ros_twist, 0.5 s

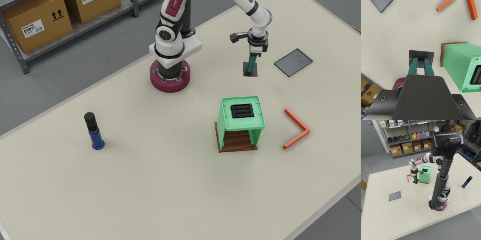R 269 178 955, 0 0 -100, 75 -66 1, 17. Camera 899 -643 2135, -43 33 -84, 61 79 0

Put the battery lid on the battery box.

twist: {linear: {x: 0.095, y: -0.117, z: 0.083}, angular: {x: 0.00, y: -0.01, z: -1.17}}
gripper: {position: 0.000}
